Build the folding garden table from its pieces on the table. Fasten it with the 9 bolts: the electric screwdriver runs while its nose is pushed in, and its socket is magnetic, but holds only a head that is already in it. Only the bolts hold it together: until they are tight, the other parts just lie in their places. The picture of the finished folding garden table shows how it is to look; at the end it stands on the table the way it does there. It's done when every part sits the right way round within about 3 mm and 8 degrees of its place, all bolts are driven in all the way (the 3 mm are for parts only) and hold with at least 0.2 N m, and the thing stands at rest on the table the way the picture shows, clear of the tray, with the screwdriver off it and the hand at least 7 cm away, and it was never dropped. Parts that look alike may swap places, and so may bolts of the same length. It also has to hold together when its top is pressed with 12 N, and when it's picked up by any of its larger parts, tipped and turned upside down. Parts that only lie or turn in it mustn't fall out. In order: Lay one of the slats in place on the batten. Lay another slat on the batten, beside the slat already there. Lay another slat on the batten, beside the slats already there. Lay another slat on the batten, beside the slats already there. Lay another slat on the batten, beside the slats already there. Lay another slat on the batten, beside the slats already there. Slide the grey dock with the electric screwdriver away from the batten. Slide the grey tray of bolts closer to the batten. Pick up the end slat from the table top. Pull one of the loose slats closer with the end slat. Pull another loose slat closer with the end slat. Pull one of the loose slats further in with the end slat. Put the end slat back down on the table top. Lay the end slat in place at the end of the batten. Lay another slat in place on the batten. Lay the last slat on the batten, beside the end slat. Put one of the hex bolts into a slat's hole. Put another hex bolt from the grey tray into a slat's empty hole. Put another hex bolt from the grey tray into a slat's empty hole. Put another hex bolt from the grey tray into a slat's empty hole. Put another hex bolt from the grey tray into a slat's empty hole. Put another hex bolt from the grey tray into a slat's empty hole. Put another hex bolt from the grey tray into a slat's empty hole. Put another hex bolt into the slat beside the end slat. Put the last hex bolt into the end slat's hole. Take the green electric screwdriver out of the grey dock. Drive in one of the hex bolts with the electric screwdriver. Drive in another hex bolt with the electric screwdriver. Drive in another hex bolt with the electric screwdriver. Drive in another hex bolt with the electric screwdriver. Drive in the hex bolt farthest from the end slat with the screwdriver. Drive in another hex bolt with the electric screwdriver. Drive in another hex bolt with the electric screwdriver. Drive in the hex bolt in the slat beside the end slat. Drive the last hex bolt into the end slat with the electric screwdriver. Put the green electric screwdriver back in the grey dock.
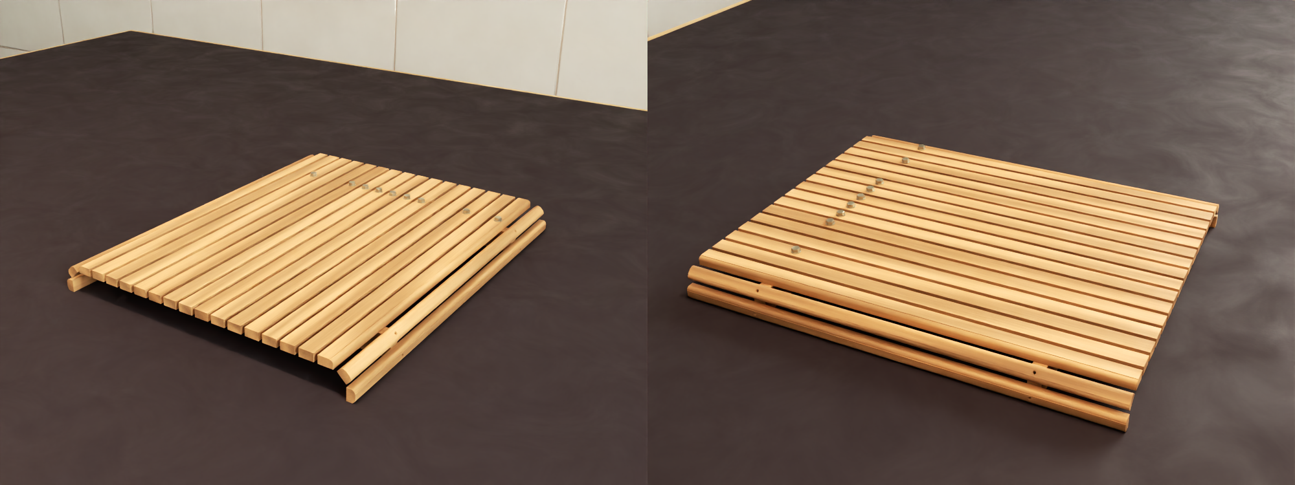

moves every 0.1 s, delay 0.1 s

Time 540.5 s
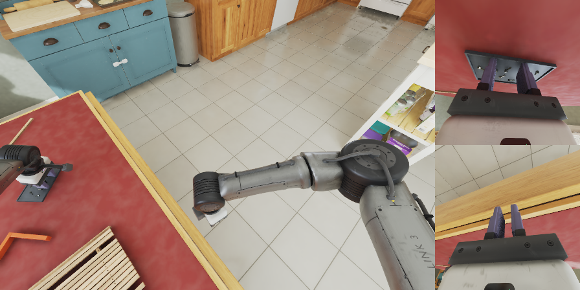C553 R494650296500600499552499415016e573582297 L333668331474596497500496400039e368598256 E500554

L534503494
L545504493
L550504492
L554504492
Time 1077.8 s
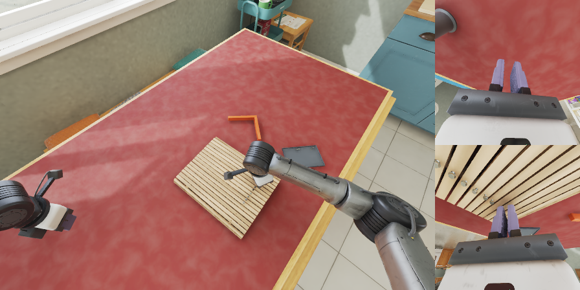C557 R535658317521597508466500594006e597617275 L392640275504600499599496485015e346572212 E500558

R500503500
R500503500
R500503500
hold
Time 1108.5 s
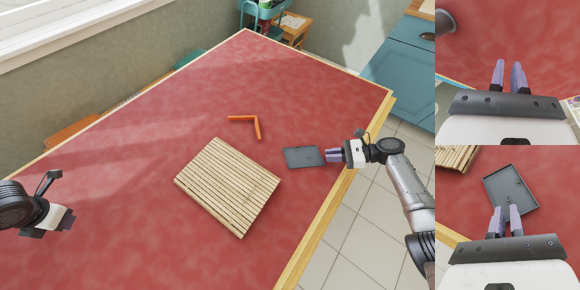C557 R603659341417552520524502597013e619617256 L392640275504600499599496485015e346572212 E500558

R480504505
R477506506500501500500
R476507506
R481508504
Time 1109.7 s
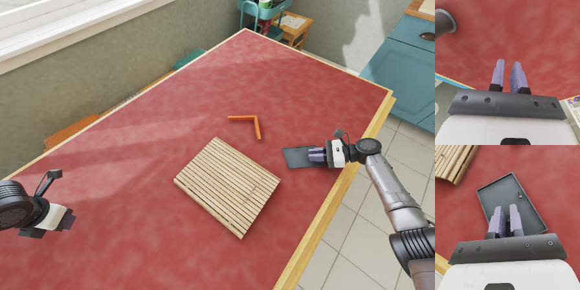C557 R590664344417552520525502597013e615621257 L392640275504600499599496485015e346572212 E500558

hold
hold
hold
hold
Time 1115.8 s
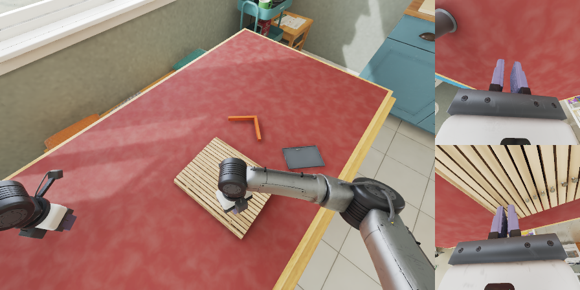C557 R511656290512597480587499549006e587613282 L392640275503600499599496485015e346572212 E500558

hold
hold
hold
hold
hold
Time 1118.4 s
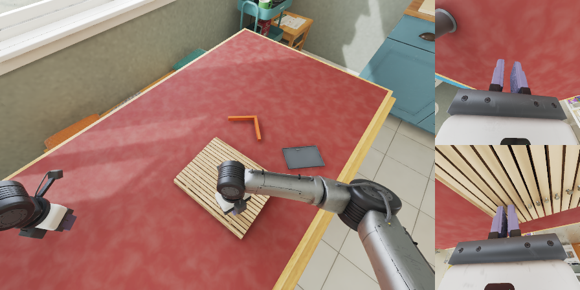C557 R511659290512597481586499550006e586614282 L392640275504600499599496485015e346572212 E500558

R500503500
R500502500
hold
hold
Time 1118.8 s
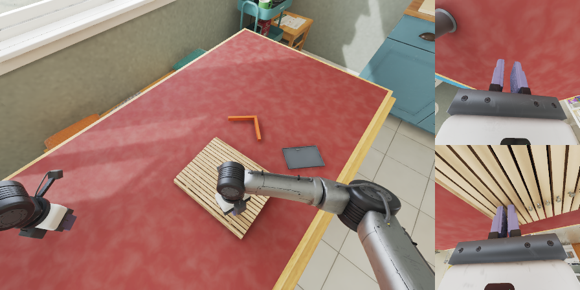C557 R511660290512597481586499550006e586615281 L392640275504600499599496485015e346572212 E500558

hold
hold
hold
hold
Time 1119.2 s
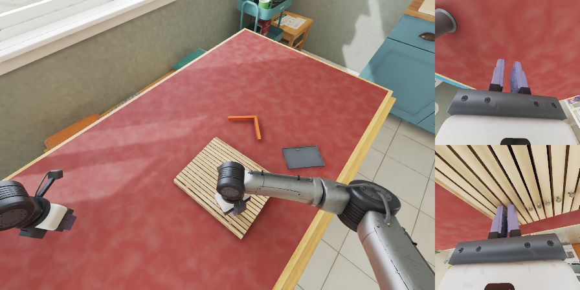C557 R511660290512597481586499550006e586615281 L392640275504600499599496485015e346572212 E500558

R500500500500500500514
R500500500500500500506
hold
hold
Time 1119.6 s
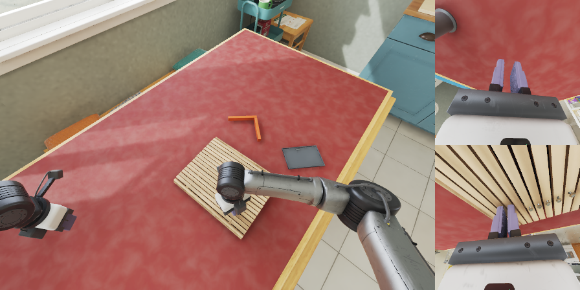C557 R511660290512597481586499550006e586615281 L392640275504600499599496485015e346572212 E500558

hold
hold
hold
hold
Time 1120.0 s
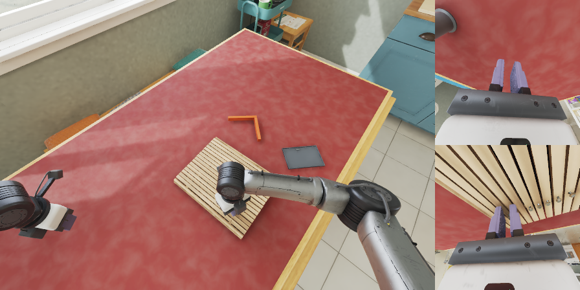C557 R511660290512597481586499550012e586615281 L392640275504600499599496485015e346572212 E500558

hold
hold
hold
hold
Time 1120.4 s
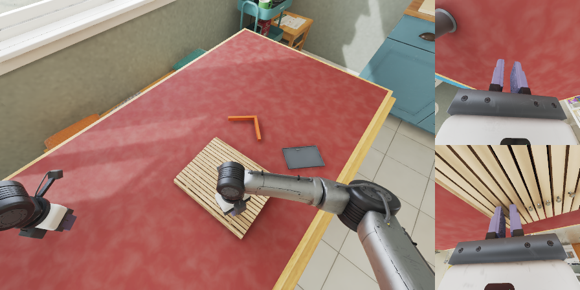C557 R511660290512597481586499550012e586615281 L392640275504600499599496485015e346572212 E500558

hold
hold
hold
hold
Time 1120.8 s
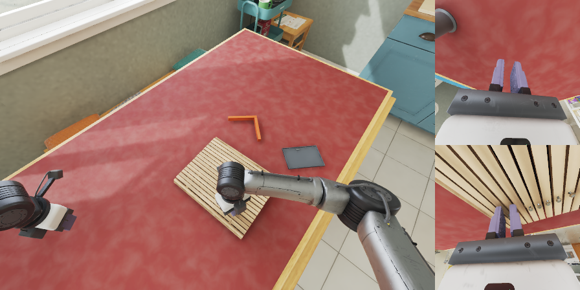C557 R511660290512597481586499550012e586615281 L392640275504600499599496485015e346572212 E500558

hold
hold
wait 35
R500499500
R500497501
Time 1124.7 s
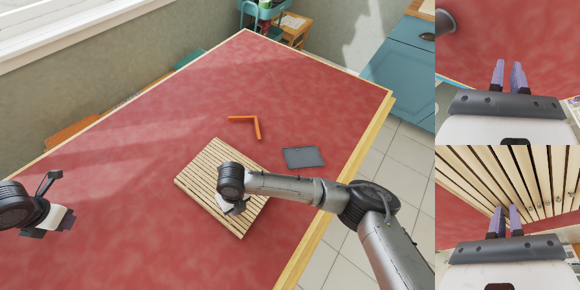C557 R511660290512597481586499550012e586615281 L392640275504600499599496485015e346572212 E500558

R500493501500500500511
R501487500
R503482502501504500500
R508479508502511498500e509481507
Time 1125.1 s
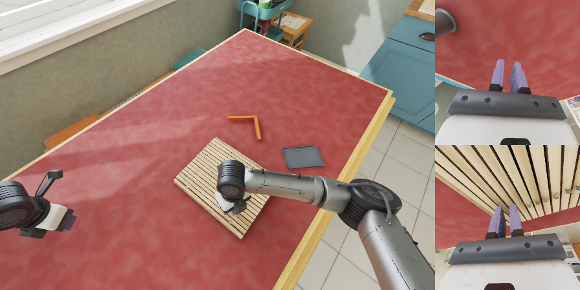C557 R511657290512597481586499550012e586613282 L392640275504600499599496485015e346572212 E500558

R514481514502519497500e513477507
R521486522504528496500
R526492526505536495500
R530497530505543494500
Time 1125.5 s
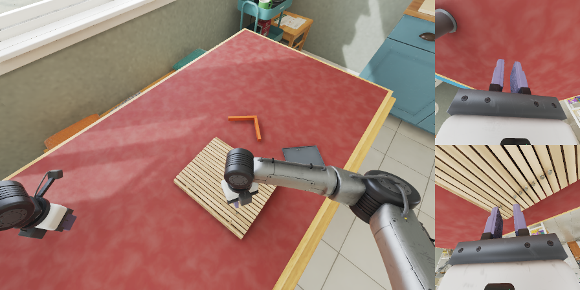C557 R516650296511598482596494526023e592606284 L392640275504600499599496485015e346572212 E500558

R531499533505546494500
R532500534505545494500
R531500533505544494500
R532501534505546494500
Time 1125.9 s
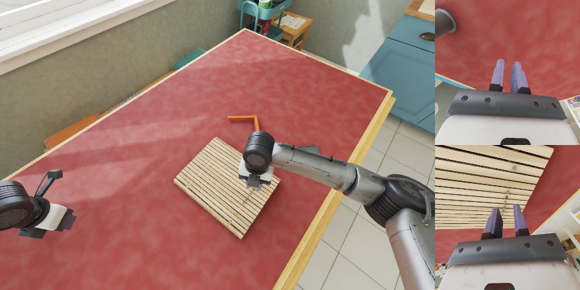C557 R529649309508598483592486463023e599605280 L392640275504600499599496485015e346572212 E500558

R533501535506548494500
R535500536506548495500
R533500535505547496500
R532502534504546496500
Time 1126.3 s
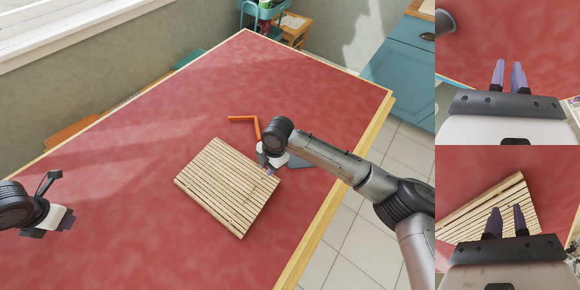C557 R542649324505599486546486412023e604604278 L392640275504600499599496485015e346572212 E500558

R531504533504545496500e501497501
R531506533504546496500
R532508534504547496500
R531511532504545497500
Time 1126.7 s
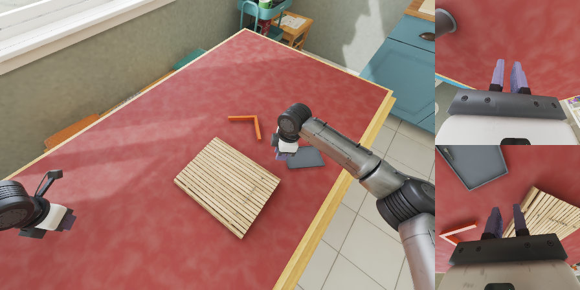C557 R556651339502599490480490403023e604604278 L392640275504600499599496485015e346572212 E500558

R530514531504543497500
R530516532503544497500
R528517531503543498500
R524515527503538498500
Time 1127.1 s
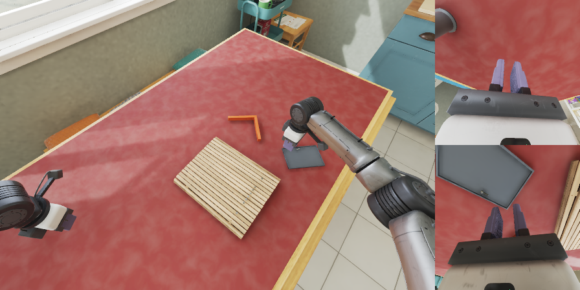C557 R570656353501600493424496435023e599605280 L392640275503600499599496485015e346572212 E500558

R519512521502530498500
R513508515502520499500
R507505510501512499500
hold
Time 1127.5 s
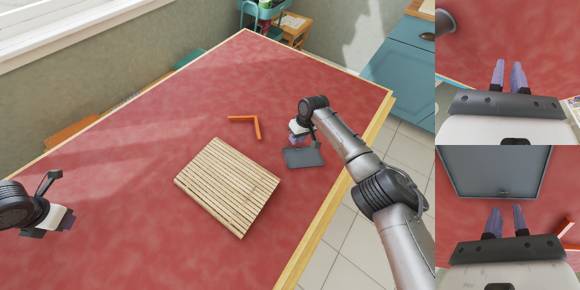C557 R578661362500600496403499475023e592604284 L392640275503600499599496485015e346572212 E500558

R500500501501501500500
hold
hold
hold
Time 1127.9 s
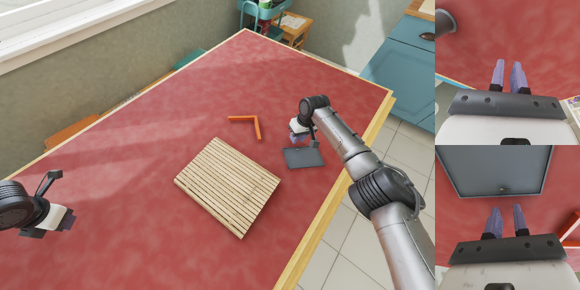C557 R579662363500600497402500479023e591604285 L392640275504600499599496485015e346572212 E500558

hold
hold
hold
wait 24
R500501498
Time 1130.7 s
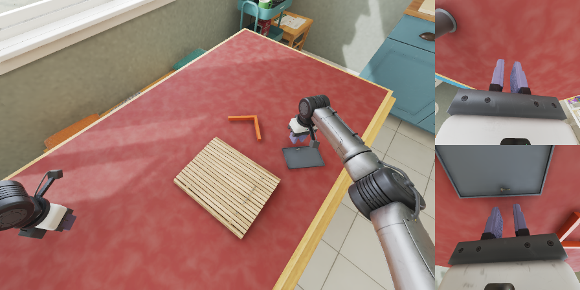C557 R579662363500600497402500479023e591604285 L392640275504600499599496485015e346572212 E500558

R501501495
R503503489500499500500
R505504482
R506505476499498500500
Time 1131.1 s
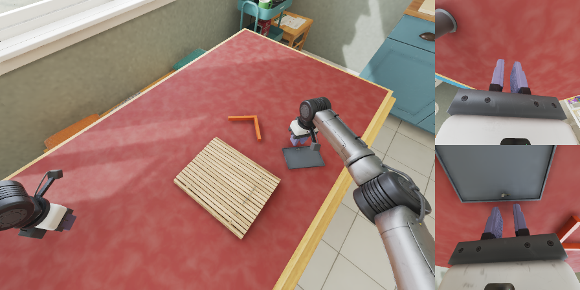C557 R580663360500600497402500478023e594606283 L392640275504600499599496485015e346572212 E500558

R506507475
R505508481500498500500
R503508489
R501507495
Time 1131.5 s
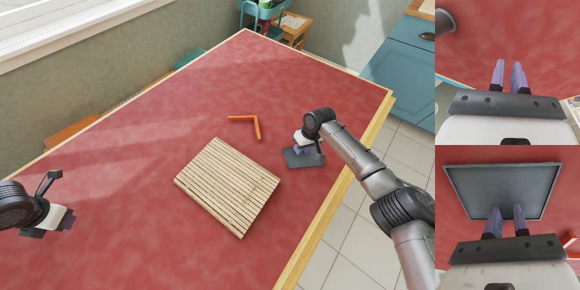C557 R582665351501600497403500476023e603610275 L392640275504600499599496485015e346572212 E500558

R500505499
R501503500
hold
hold
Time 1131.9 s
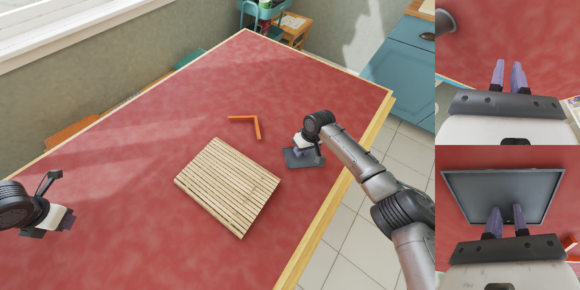C557 R582667350501600497403500476023e604611274 L392640275504600499599496485015e346572212 E500558

R500500500500500500477
hold
hold
hold
hold
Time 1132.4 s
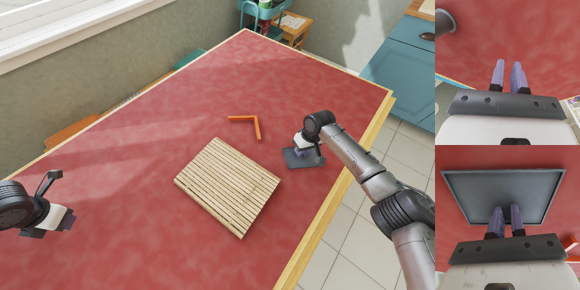C557 R583667350501600497403500476015e604611274 L392640275504600499599496485015e346572212 E500558

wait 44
R500498500
R500495499500501500500
R504492498500506500500
R509490496500511500500
R513493494500515500500
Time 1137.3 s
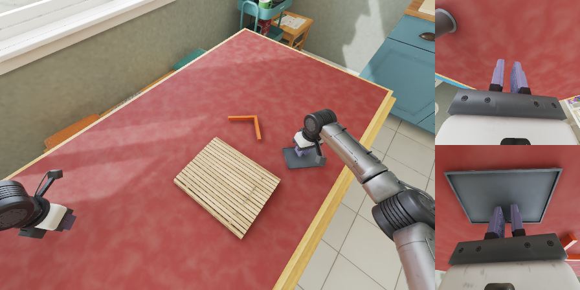C557 R583665350501600497402500479015e605610274 L392640275504600499599496485015e346572212 E500558

R515497493500517500500
R514503493500517500500
R511507494500515500500
R507509496500509500500
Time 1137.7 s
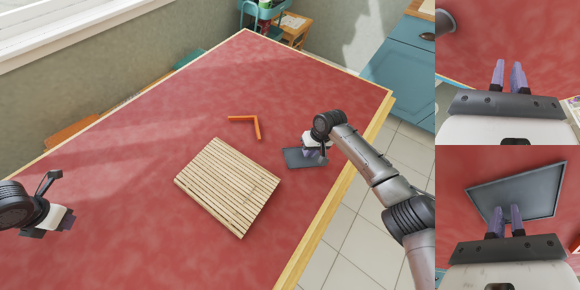C557 R589664347500600497400500502015e609610271 L392640275504600499599496485015e346572212 E500558

R503508499500504500500
R500505501
hold
hold
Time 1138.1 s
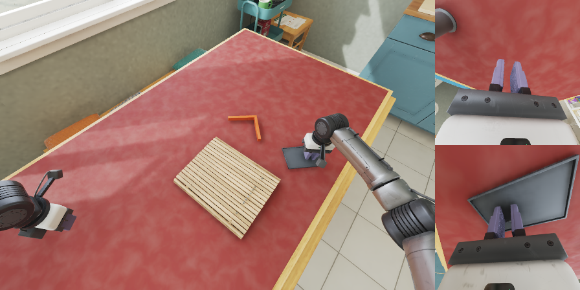C557 R591667347499600497401500511015e609612270 L392640275504600499599496485015e346572212 E500558

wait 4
R501500500500500500515
R501500500500500500506
R500500500
hold
hold
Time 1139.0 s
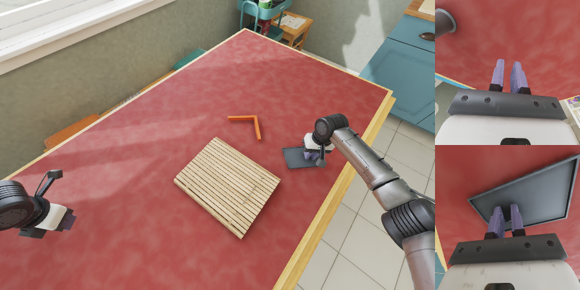C557 R591667347500600497401500511017e609612269 L392640275504600499599496485015e346572212 E500558

hold
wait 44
R500497500
R500493500500501501491
R501487500501504503500
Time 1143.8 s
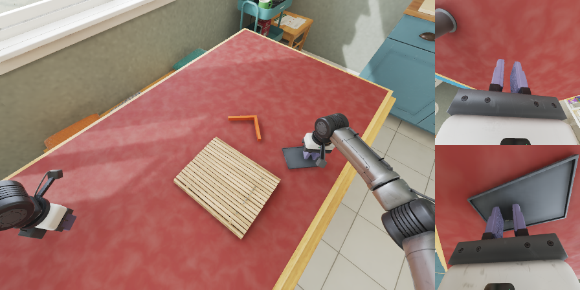C557 R591666347499600497401500511021e610612269 L392640275504600499599496485015e346572212 E500558

R502483500501510505500
R503482499502519509500
R504482500502528514500e514498488
R506483500501535519500
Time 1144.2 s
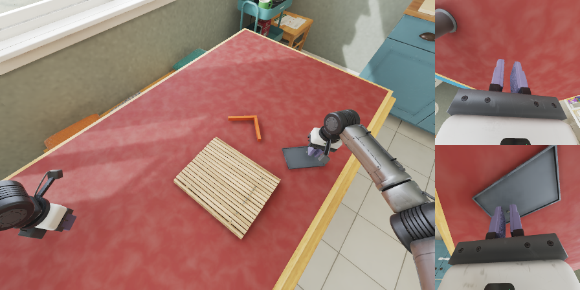C557 R592659346486599501408486536012e614610266 L392640275504600499599496485015e346572212 E500558

R507483500499539523500
R508485500496540526500
R509487500493540527500
R509494500490538528500
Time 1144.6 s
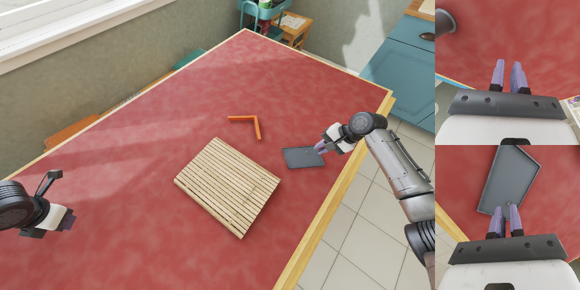C557 R595653346460591512444466576012e618612261 L392640275504600499599496485015e346572212 E500558

R509501500487535528500
R509507499485533529500
R508511500484530530500
R507513500483526528500
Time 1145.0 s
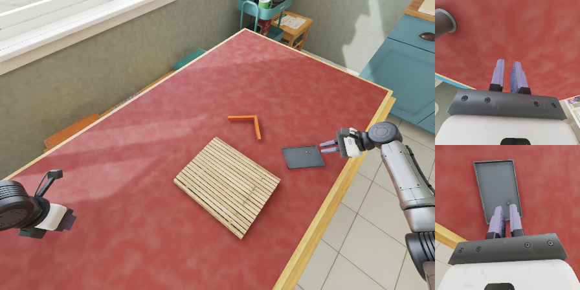C557 R599654345434572523504473596012e619617255 L392640275504600499599496485015e346572212 E500558

R506512500484521525500
R505508500488514518500
R503505500492509512500
R501502500
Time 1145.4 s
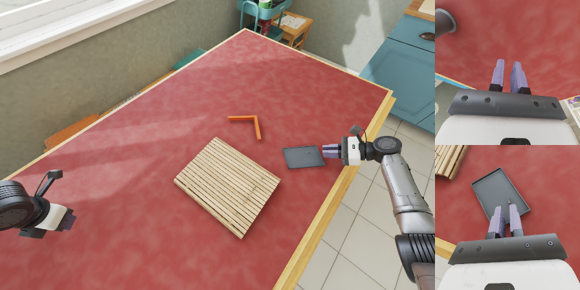C557 R601659345421554529534499594012e616622255 L392640275503600499599496485015e346572212 E500558

hold
R500500500500500500500
hold
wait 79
R498501501
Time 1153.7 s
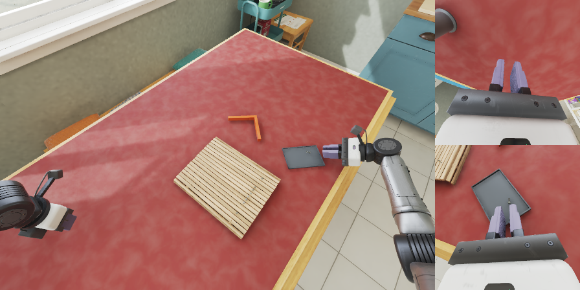C557 R601659345420552530537502593012e615622255 L392640275504600499599496485015e346572212 E500558

R495502502
R489503505
R482505508
R479506510
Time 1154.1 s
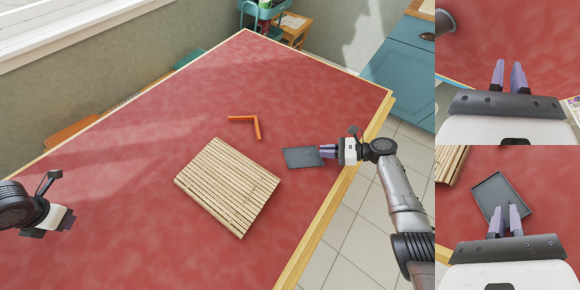C557 R598660347420552530537502593012e614623255 L392640275504600499599496485015e346572212 E500558

R480507509
R485507506
R491508503
R497507501
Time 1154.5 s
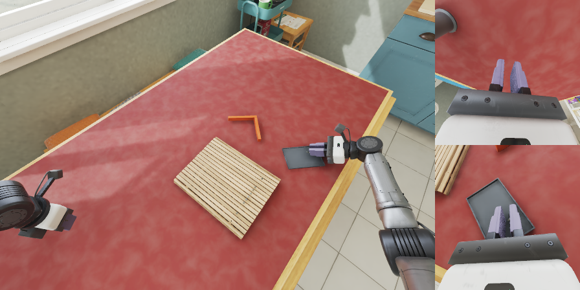C557 R591663350420552530536502593012e609625258 L392640275503600499599496485015e346572212 E500558

R499505500
hold
R500502500
R500502500500500500488
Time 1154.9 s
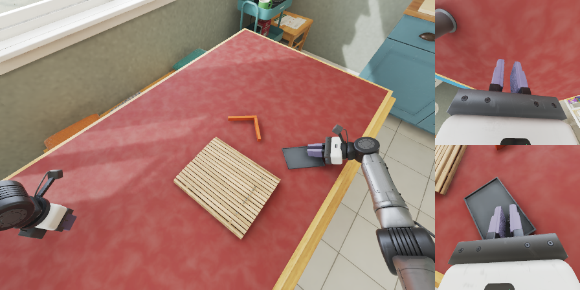C557 R590664350420552530536502593012e609625259 L392640275504600499599496485015e346572212 E500558

Re503498499
hold
hold
hold
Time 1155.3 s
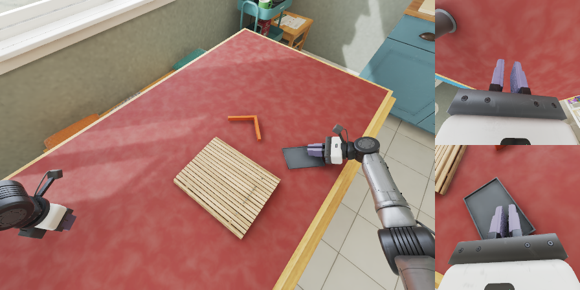C557 R590664350420552530537502593007e610625259 L392640275504600499599496485015e346572212 E500558

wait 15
R500501499
R500498499
R500493498
R499486498502499499500
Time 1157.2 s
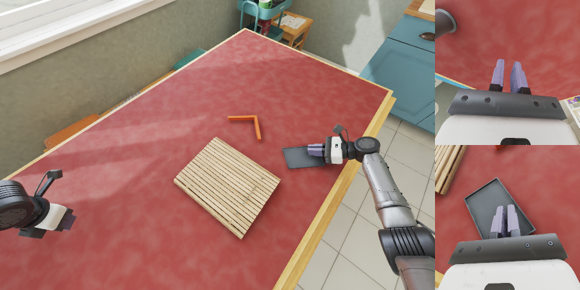C557 R590664350420552530536502593006e610624259 L392640275504600499599496485015e346572212 E500558

R497481498505497497500
R492478494511491492500
R487477490517486488500
R482480486524479484500
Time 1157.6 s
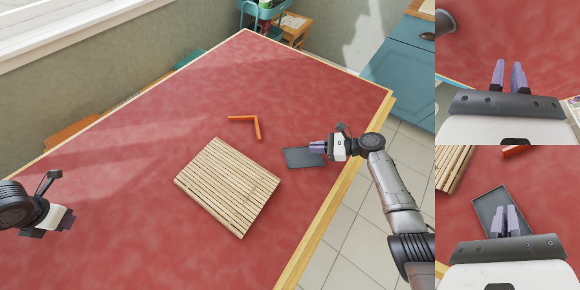C557 R588656348422555530528488595006e614624255 L392640275504600499599496485015e346572212 E500558

R479483483528475481500
R476487482530472480500
R476492482529470480500
R477497482527470481500
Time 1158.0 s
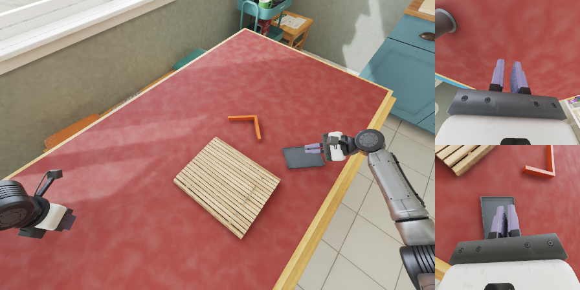C557 R578649341429566525478445581006e619624249 L392640275504600499599496485015e346572212 E500558

R478499483525470482500
R478500482525468482500
R476501482525466482500
R476502481525464483500
